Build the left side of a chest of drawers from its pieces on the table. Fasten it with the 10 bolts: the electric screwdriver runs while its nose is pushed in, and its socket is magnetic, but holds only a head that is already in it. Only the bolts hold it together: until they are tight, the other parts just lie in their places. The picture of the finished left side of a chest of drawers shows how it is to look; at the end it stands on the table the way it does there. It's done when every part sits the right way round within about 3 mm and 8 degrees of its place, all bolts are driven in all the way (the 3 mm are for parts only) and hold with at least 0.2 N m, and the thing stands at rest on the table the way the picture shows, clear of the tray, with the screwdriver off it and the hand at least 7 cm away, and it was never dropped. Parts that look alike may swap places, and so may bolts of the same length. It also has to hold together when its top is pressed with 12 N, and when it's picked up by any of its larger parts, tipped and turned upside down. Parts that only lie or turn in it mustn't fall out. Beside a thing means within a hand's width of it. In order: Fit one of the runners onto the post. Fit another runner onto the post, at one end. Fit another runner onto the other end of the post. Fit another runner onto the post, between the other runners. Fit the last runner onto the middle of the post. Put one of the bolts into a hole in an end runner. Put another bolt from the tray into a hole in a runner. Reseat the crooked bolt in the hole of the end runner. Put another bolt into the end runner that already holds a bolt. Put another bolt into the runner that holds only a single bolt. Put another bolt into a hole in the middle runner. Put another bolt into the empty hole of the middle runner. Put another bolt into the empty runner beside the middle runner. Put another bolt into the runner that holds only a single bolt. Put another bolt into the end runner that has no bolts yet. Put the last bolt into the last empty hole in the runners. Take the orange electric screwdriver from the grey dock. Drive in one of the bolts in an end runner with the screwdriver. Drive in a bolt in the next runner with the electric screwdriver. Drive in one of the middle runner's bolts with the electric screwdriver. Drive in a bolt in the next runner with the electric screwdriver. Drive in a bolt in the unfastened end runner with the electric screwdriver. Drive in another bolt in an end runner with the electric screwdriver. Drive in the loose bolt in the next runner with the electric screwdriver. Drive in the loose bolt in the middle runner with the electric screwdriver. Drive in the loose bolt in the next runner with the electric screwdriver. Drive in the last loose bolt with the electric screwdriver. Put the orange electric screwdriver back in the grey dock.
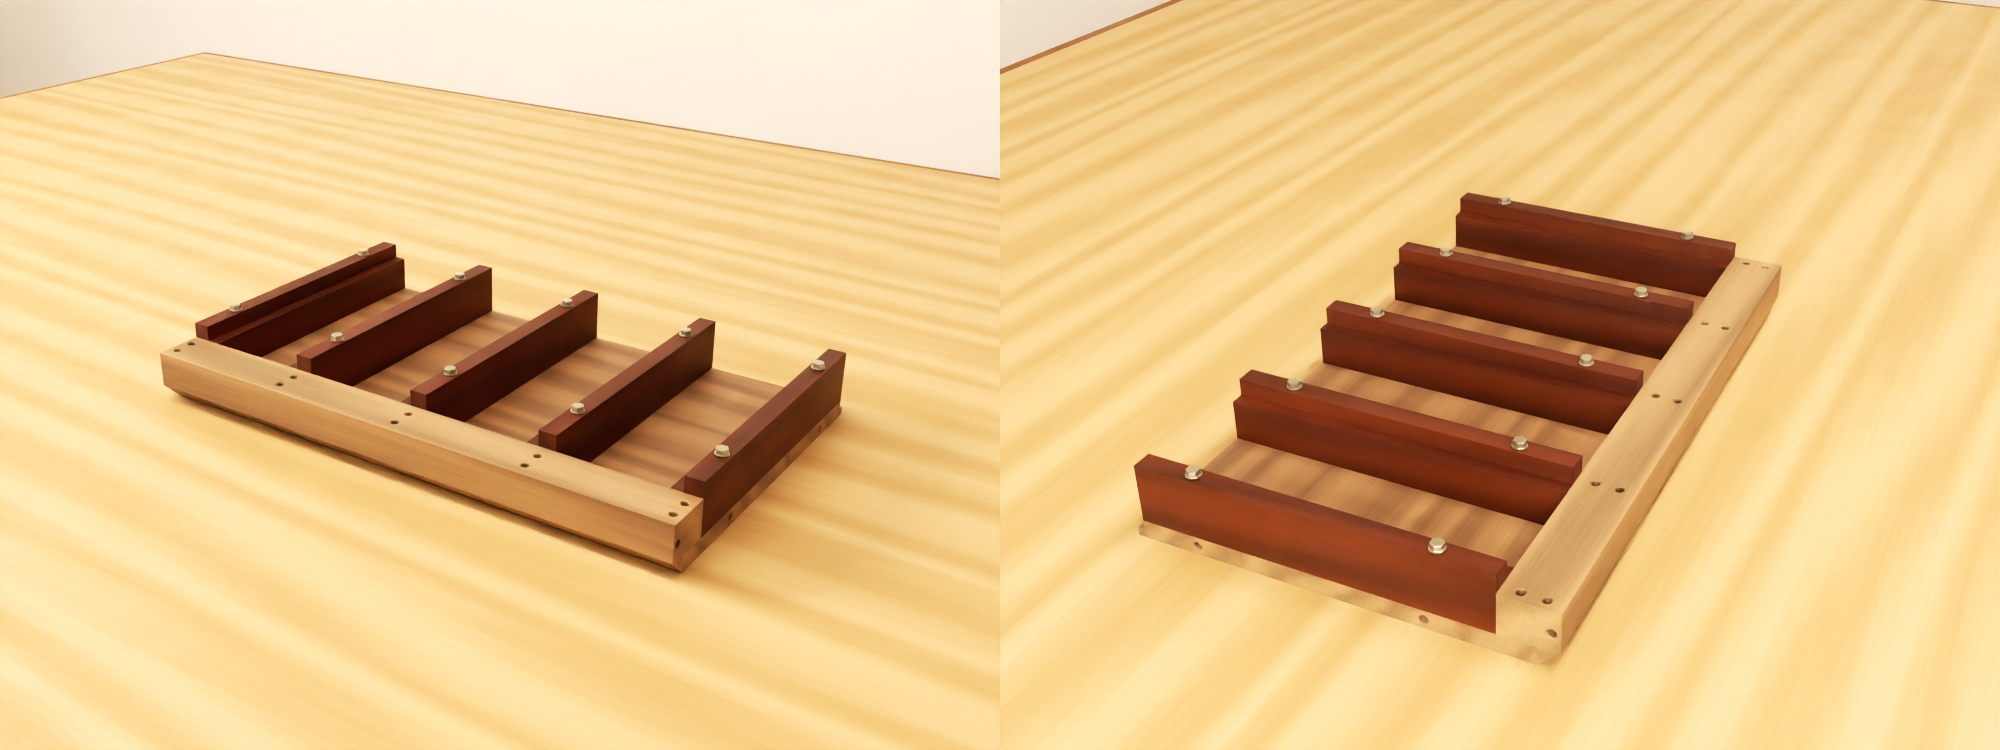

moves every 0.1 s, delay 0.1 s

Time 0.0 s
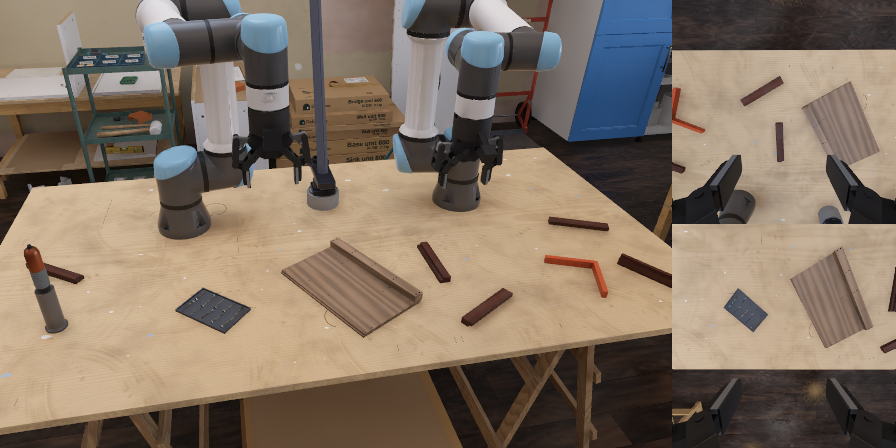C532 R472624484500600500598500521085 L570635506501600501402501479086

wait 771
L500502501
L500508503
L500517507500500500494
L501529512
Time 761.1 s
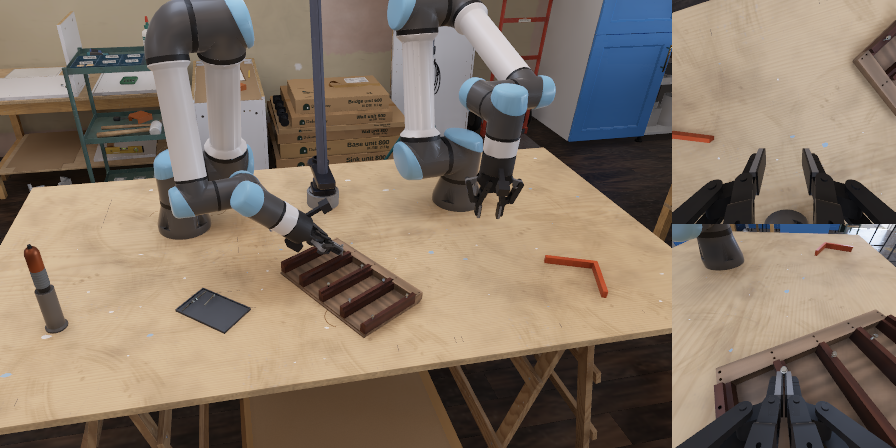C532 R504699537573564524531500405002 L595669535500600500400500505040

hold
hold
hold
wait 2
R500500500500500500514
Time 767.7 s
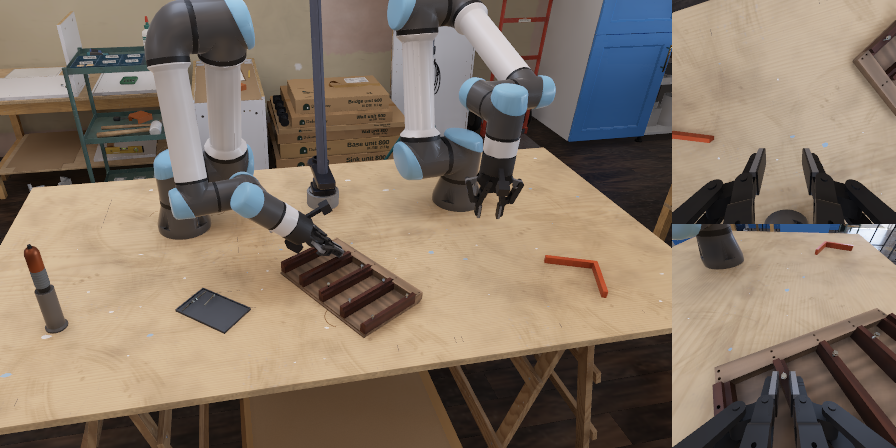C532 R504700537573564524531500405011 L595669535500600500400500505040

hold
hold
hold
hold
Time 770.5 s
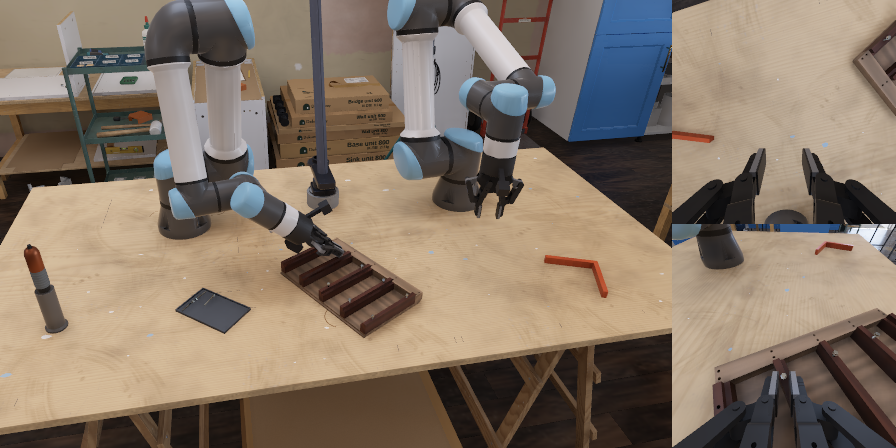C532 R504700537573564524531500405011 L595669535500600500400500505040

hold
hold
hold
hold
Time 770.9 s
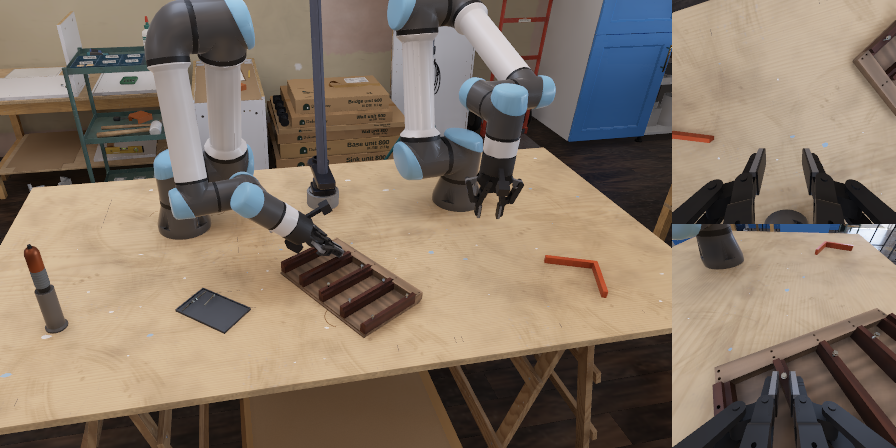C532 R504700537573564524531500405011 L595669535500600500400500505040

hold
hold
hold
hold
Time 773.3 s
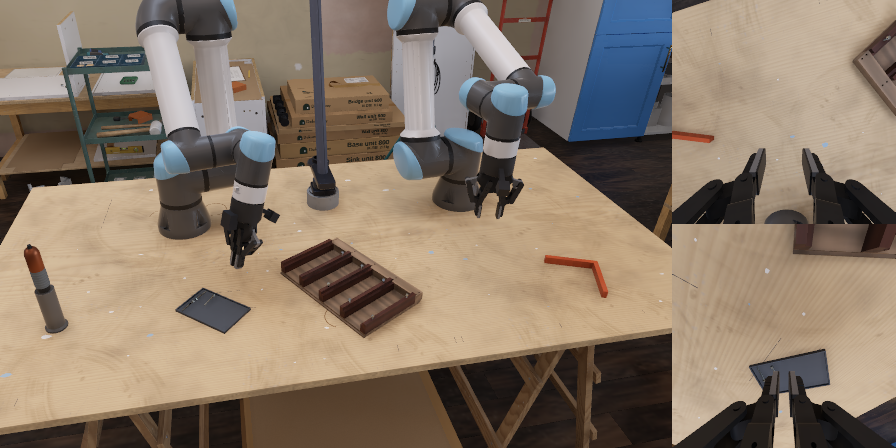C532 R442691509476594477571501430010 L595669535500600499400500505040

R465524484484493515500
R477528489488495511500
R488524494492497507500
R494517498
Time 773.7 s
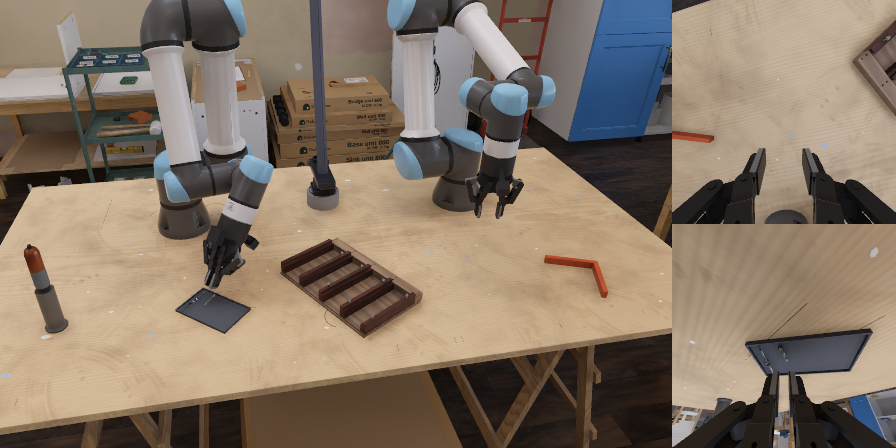C532 R430702503463582456577502437010 L595669535500600499400500505040

R498509499
R499504500
hold
hold
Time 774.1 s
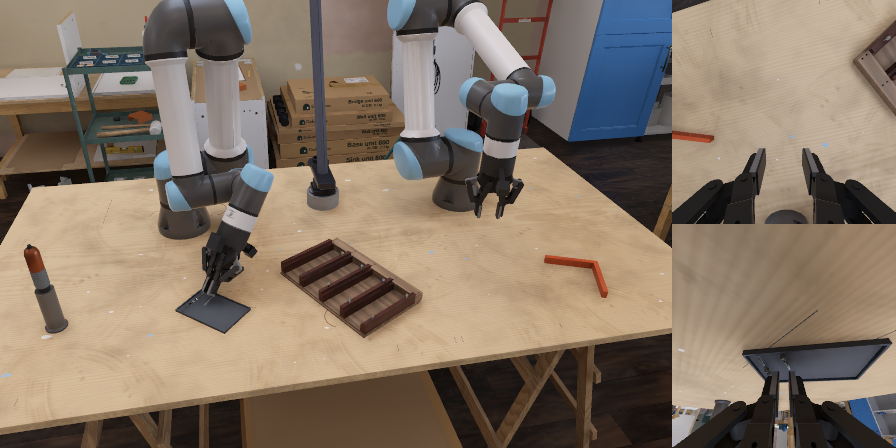C532 R429705503462580454578501437010 L595669535500600499400500505040

hold
R500500500
hold
hold
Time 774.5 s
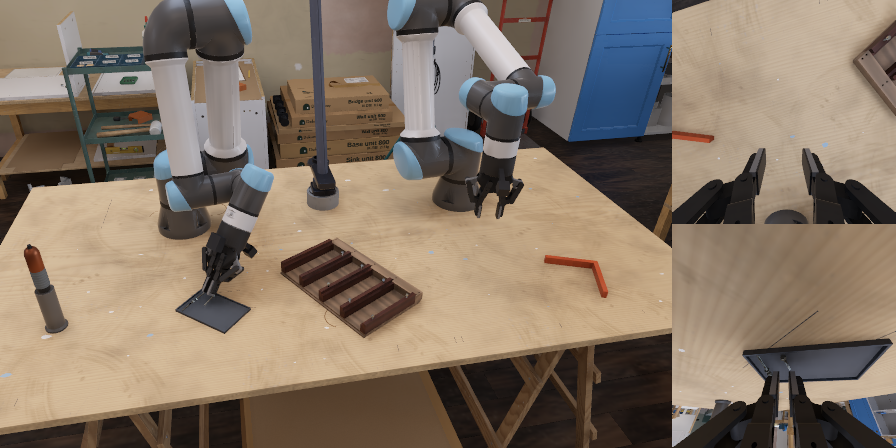C532 R429705503461580454578501437010 L595669535500600500400500505040

hold
hold
hold
hold
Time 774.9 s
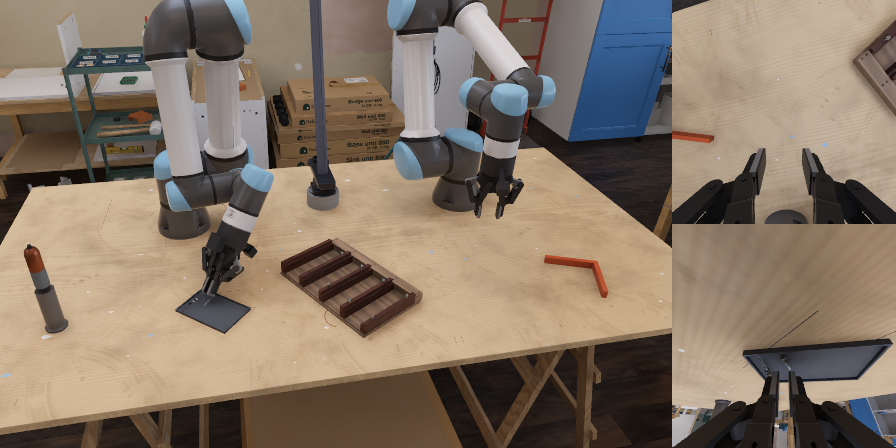C532 R429705503461580454578501437010 L595669535500600500400500505040

hold
hold
hold
hold
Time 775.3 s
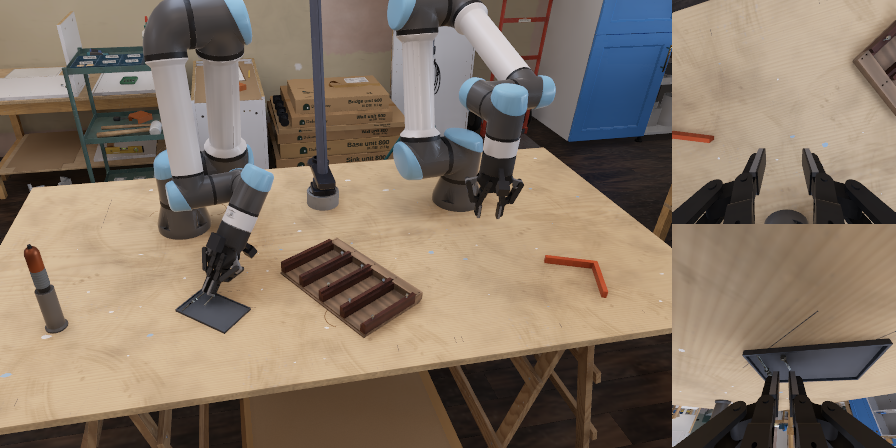C532 R429705503461580454578501437010 L595669535500600500400500505040

hold
hold
hold
hold
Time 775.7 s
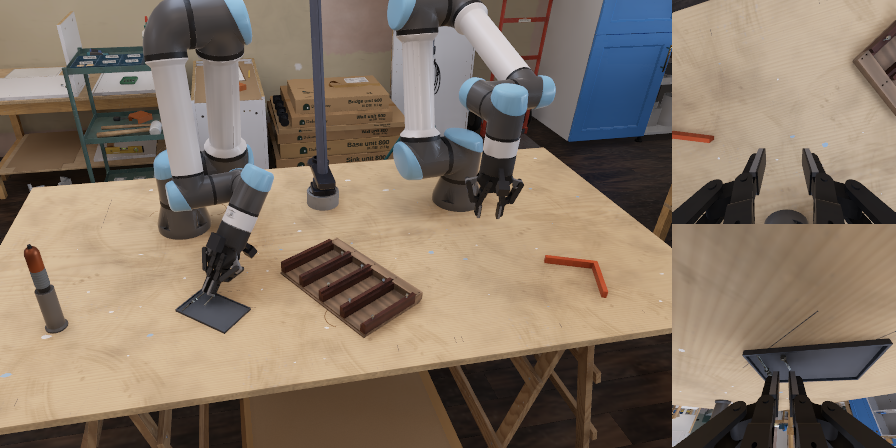C532 R429705503461580454578501437010 L595669535500600500400500505040

hold
hold
hold
hold
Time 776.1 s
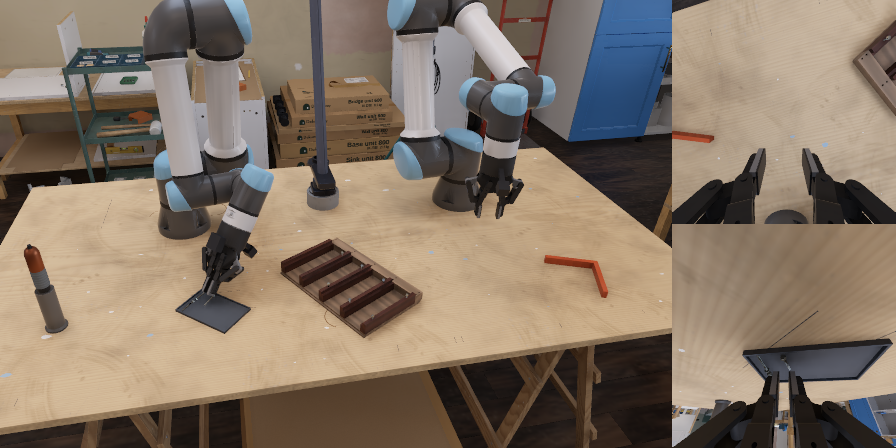C532 R429705503461580454578501437010 L595669535500600500400500505040

hold
hold
hold
hold
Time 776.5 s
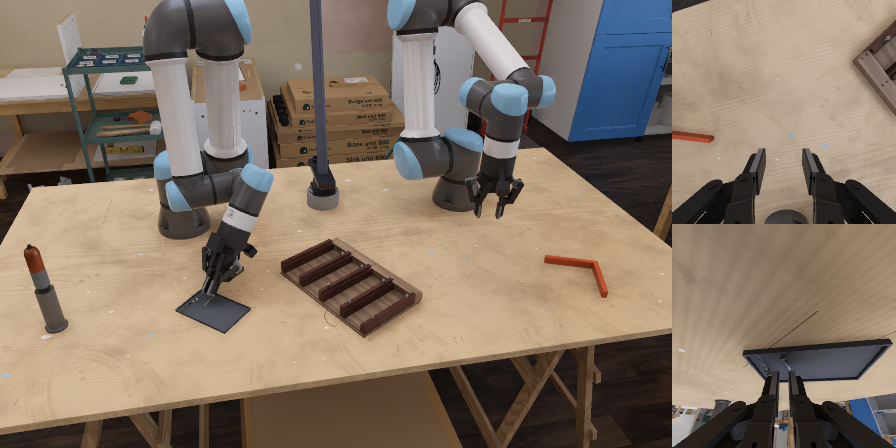C532 R429705503461580454578501437010 L595669535500600500400500505040

hold
hold
hold
hold
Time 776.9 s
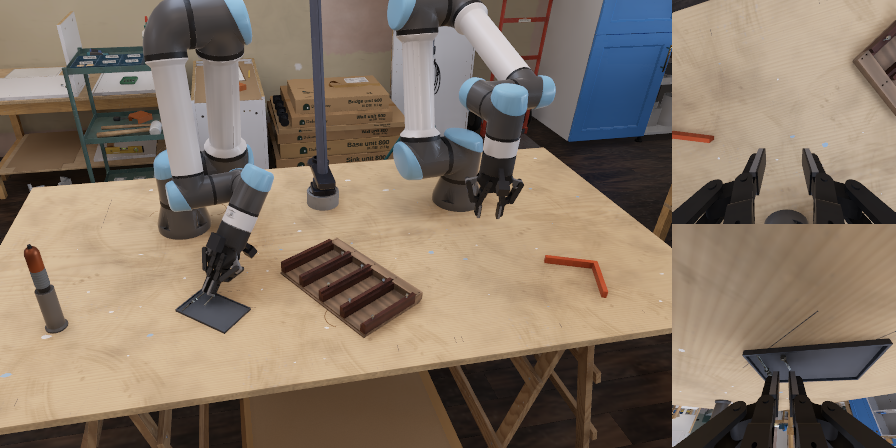C532 R429705503461580454578501437010 L595669535500600500400500505040

hold
hold
hold
hold
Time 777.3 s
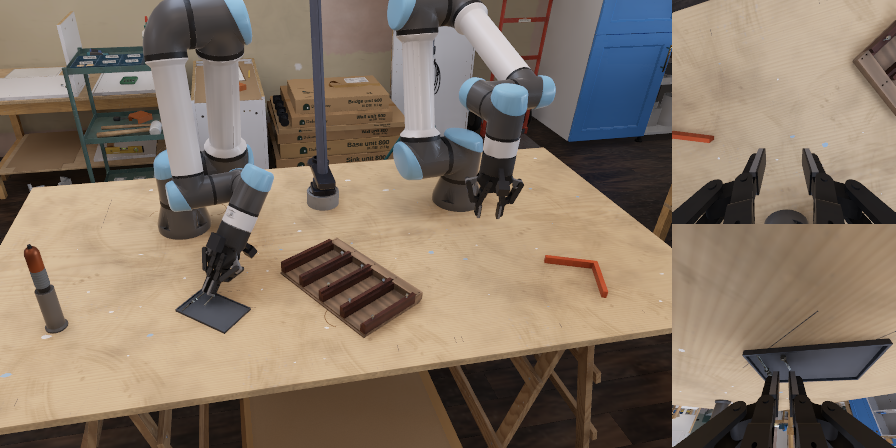C532 R429705503461580454578501437010 L595669535500600500400500505040

hold
hold
hold
hold
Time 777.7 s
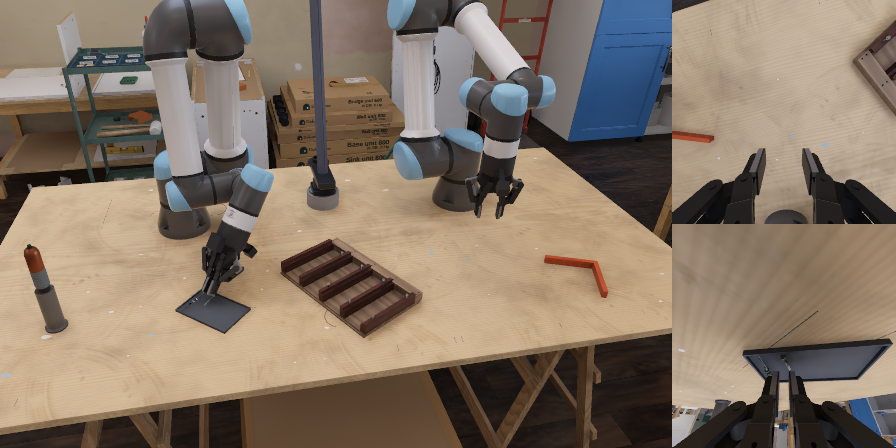C532 R429705503461580454578501437010 L595669535500600500400500505040

hold
hold
hold
hold
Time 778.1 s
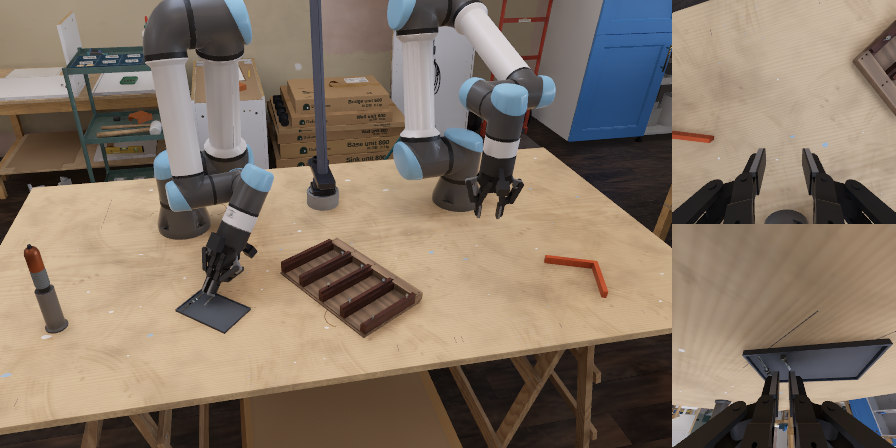C532 R429705503461580454578501437010 L595669535500600500400500505040

hold
hold
hold
hold
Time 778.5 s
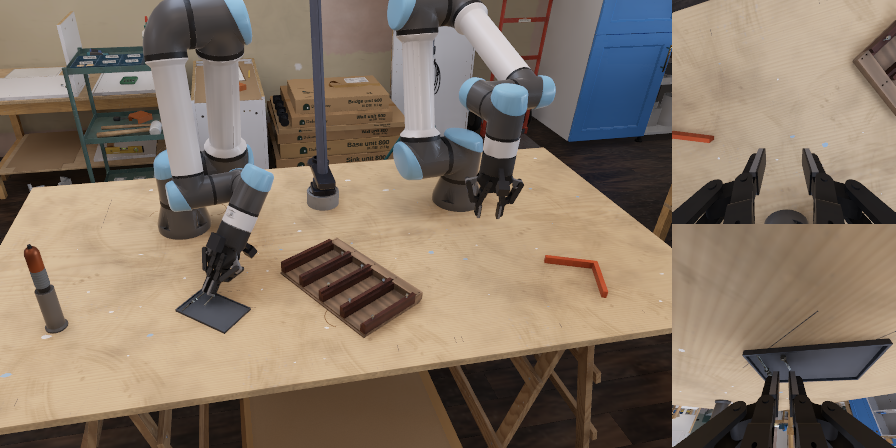C532 R429705503461580454578501437010 L595669535500600500400500505040

hold
hold
hold
hold
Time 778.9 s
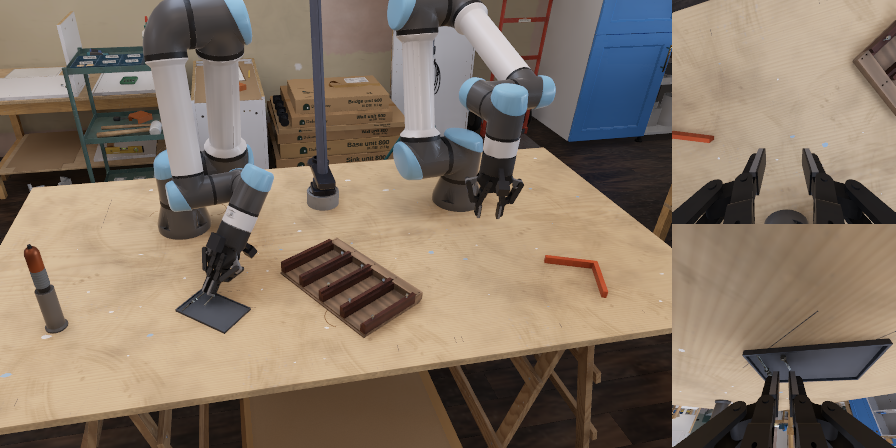C532 R429705503461580454578501437010 L595669535500600500400500505040

hold
hold
hold
hold
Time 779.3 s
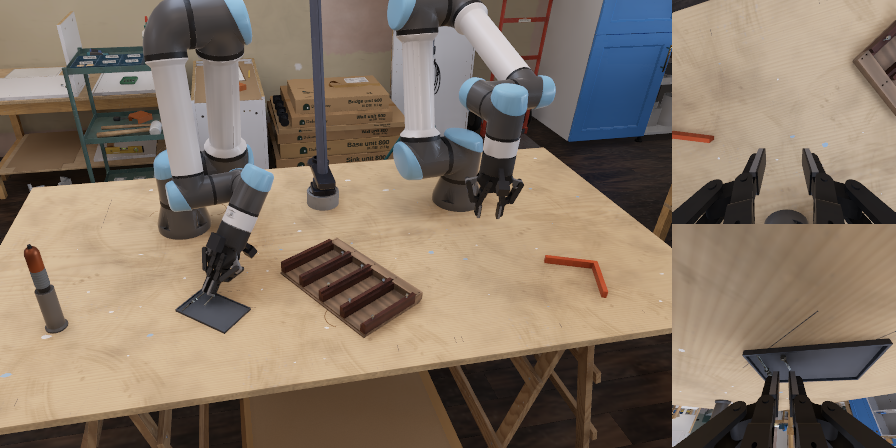C532 R429705503461580454578501437010 L595669535500600500400500505040

hold
hold
hold
hold
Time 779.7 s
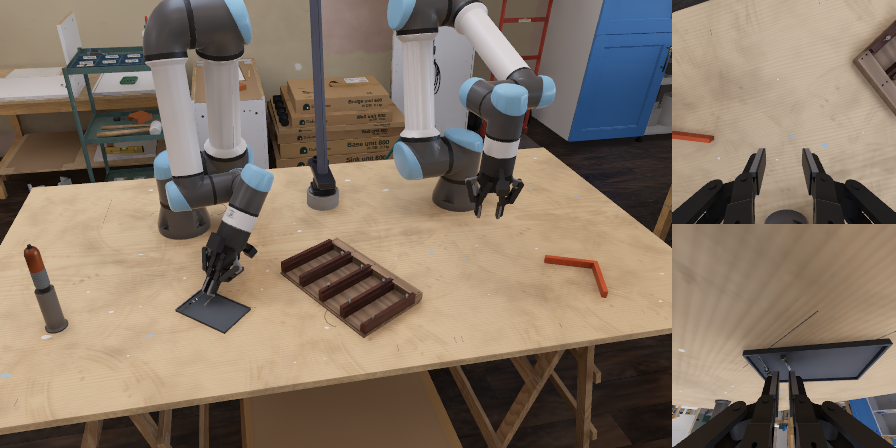C532 R429705503461580454578501437010 L595669535500600500400500505040

hold
hold
hold
hold
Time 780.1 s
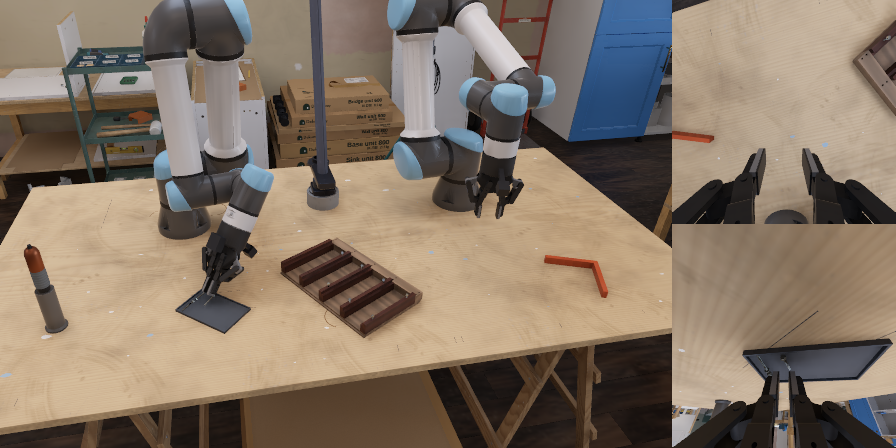C532 R429705503461580454578501437010 L595669535500600500400500505040

hold
hold
hold
hold
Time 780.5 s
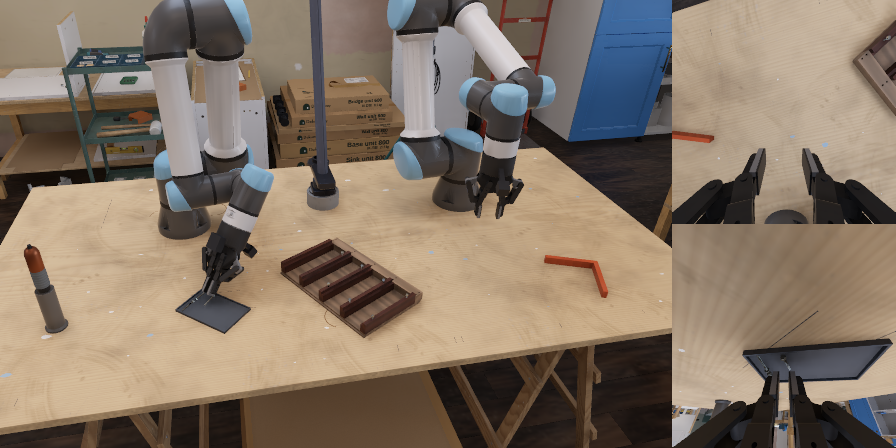C532 R429705503461580454578501437010 L595669535500600500400500505040

hold
hold
hold
hold
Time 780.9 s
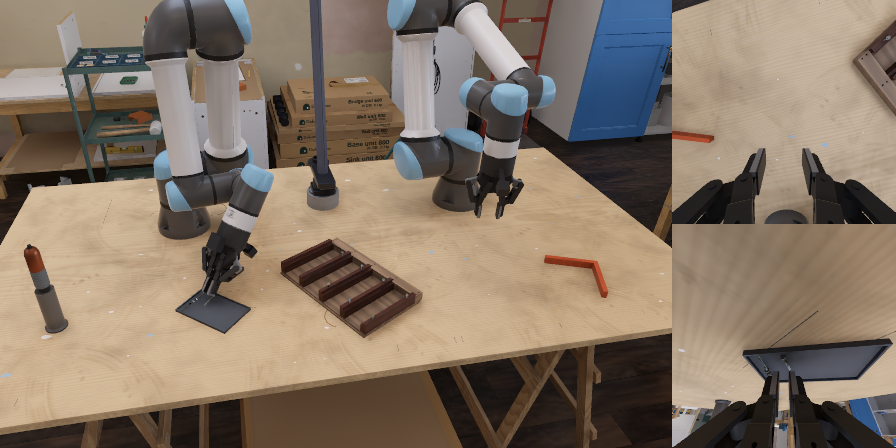C532 R429705503461580454578501437010 L595669535500600500400500505040

hold
hold
hold
hold
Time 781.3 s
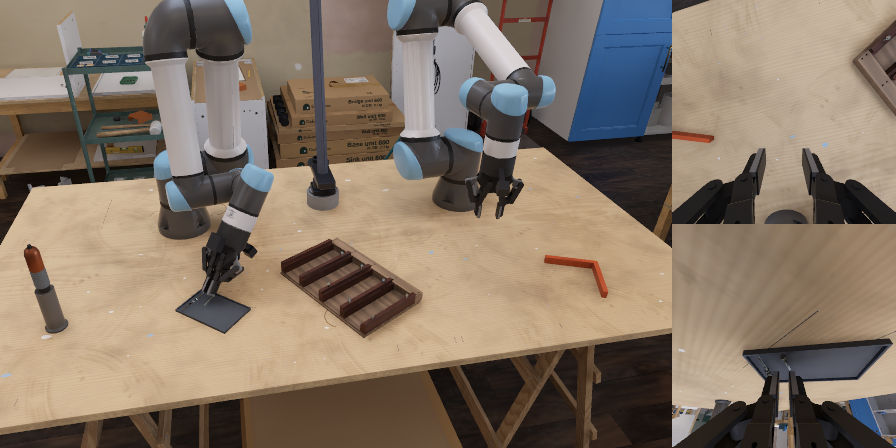C532 R429705503461580454578501437010 L595669535500600500400500505040

hold
hold
hold
hold
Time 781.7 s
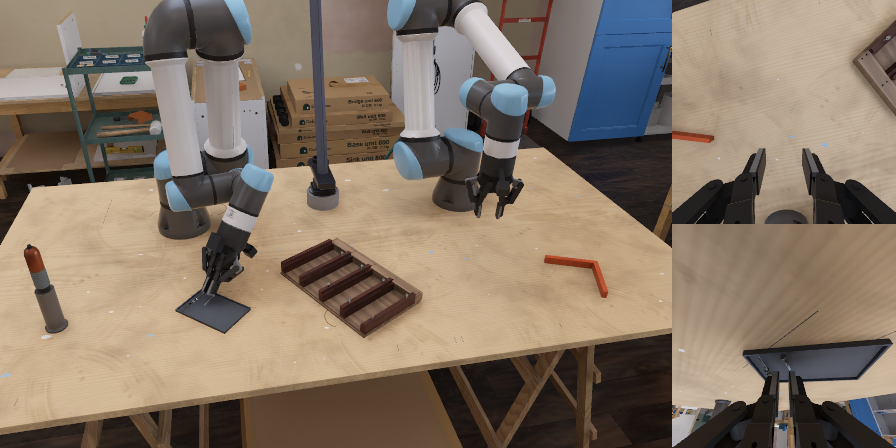C532 R429705503461580454578501437010 L595669535500600500400500505040

hold
hold
hold
hold
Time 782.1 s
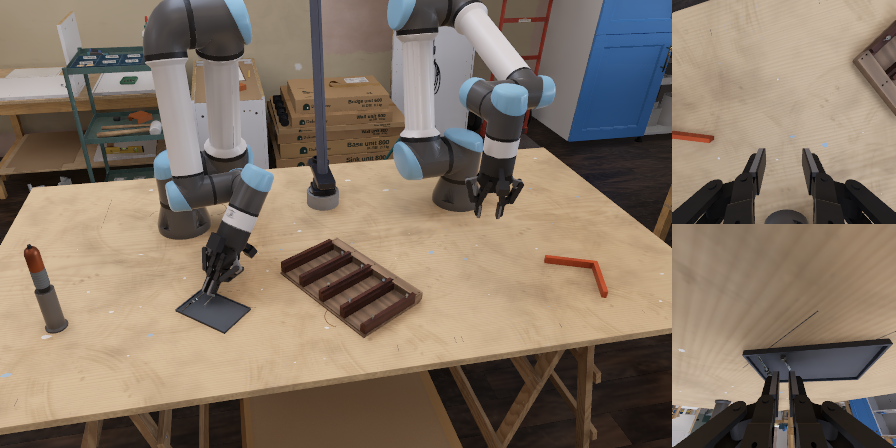C532 R429705503461580454578501437010 L595669535500600500400500505040

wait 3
R500503499
R500507499
R500508499
R500507499
R500505499
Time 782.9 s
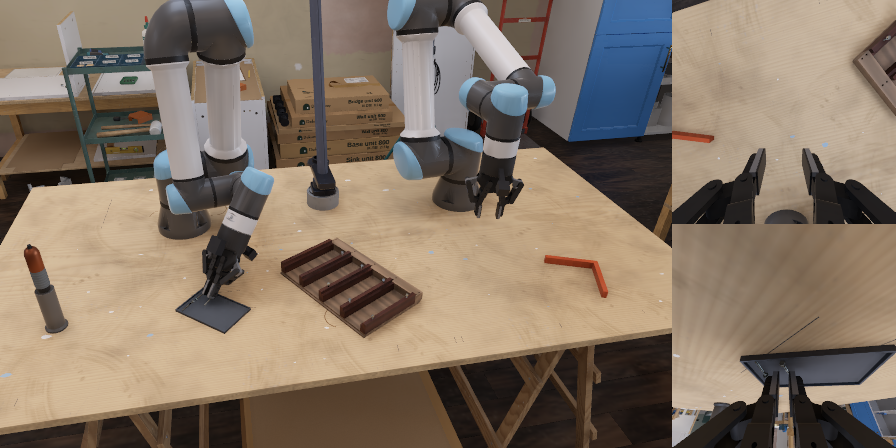C532 R429707503461580454578501437010 L595669535500600500400500505040

R500503500500500500490
hold
R500501500
hold
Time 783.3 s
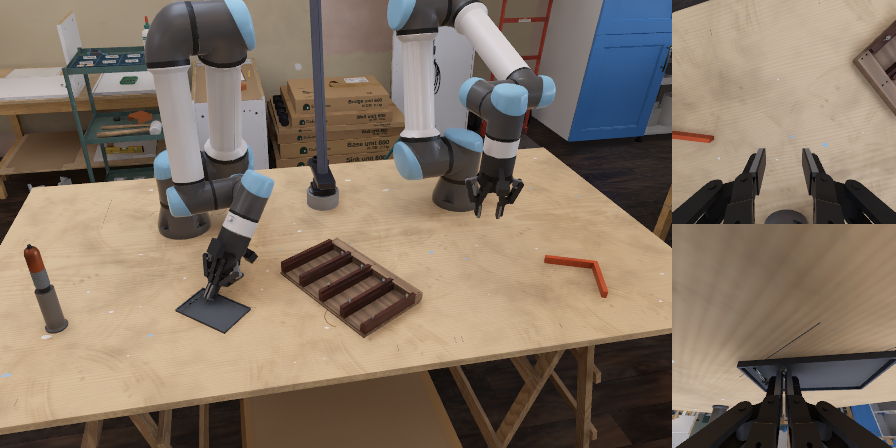C532 R429709502461580454578501437002 L595669535500600500400500505040

hold
hold
hold
hold
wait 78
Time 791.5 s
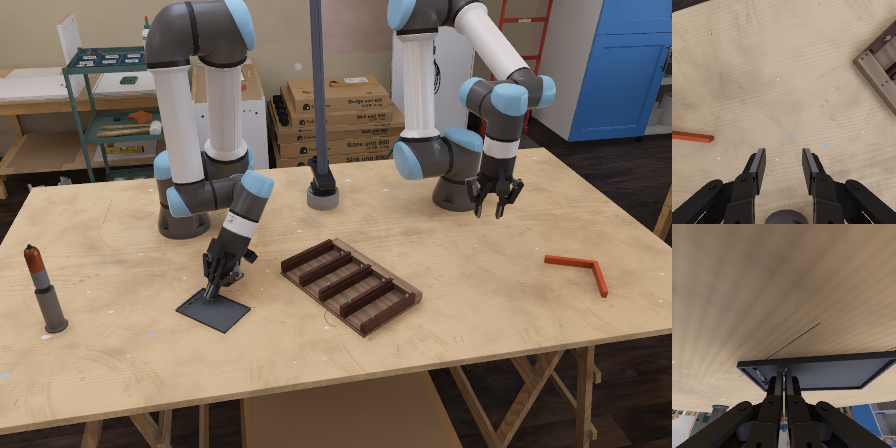C532 R429709502461580454578501437002 L595669535500600500400500505040

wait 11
R501496501
R502488501501500499500
R506481501504502496500
R513477503509505492500
R524476507515507486500
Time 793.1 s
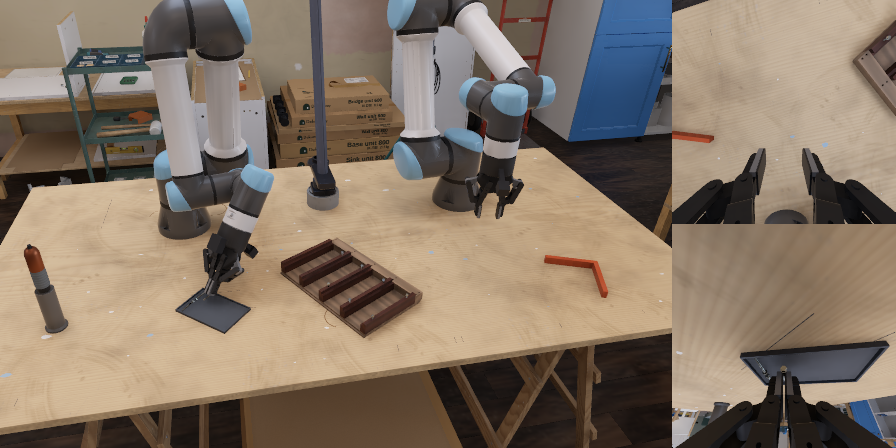C532 R430704503463582456577501436002 L595669535500600500400500505040

R535476511521510480500
R542478513526513474500
R545480515527515469500
R546483515526516466500
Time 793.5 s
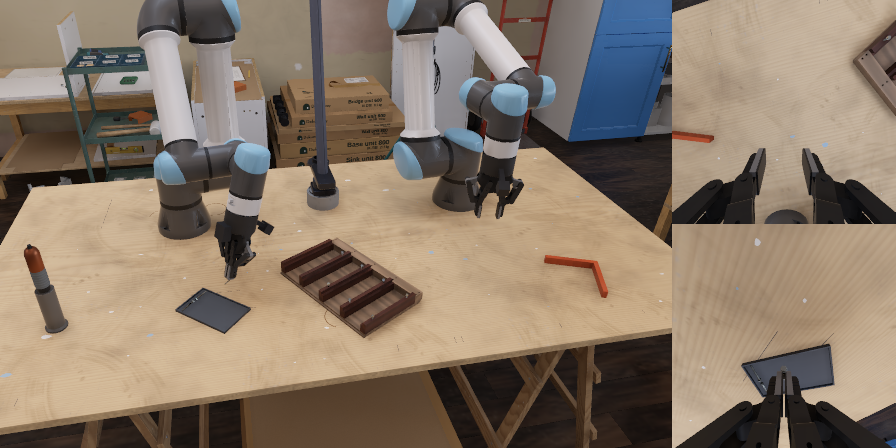C532 R444695507482597485567501426002 L595669535500600500400500505040

R547486513525516464500
R548489512523515463500
R550491513520515462500
R550497513516515463500
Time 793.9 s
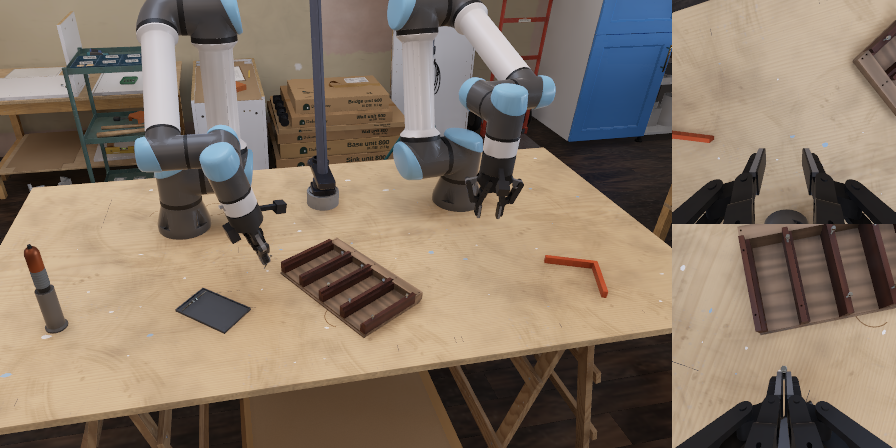C532 R463689513531593518549501413002 L595669535500600500400500505040

R545509511512513468500
R533517508508509477500
R516519505
R505516502500502496500
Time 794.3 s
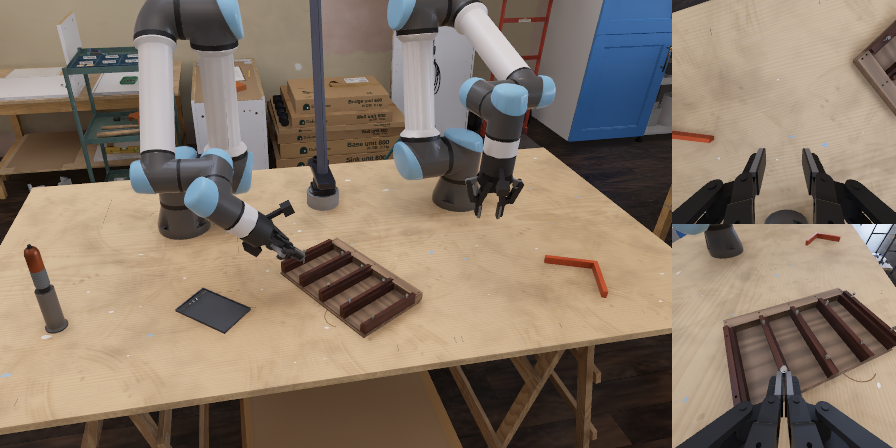C532 R482691518570567525533501405002 L595669535500600499400500505040

R501511501
R499506500
R499503499500500500500
hold
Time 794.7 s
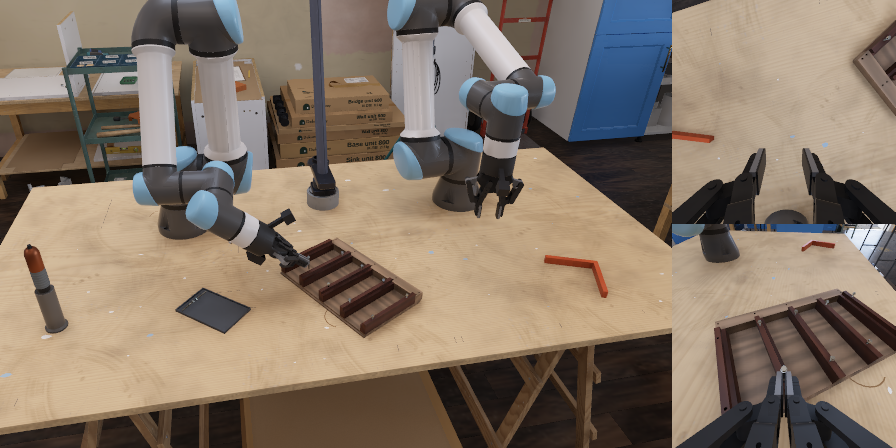C532 R483696519573564524531500405002 L595669535500600500400500505040

hold
hold
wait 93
R500501501
R500502501
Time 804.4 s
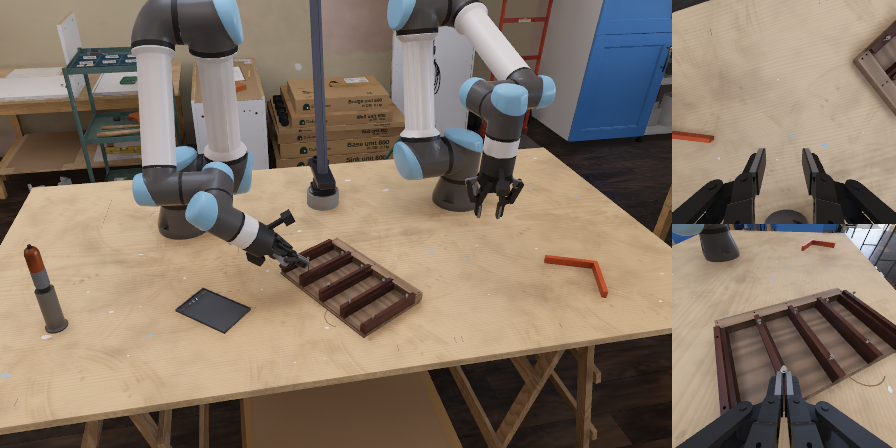C532 R483696519573564524531500405002 L595669535500600500400500505040

R500502500
R500502500
R500502500
R500502500
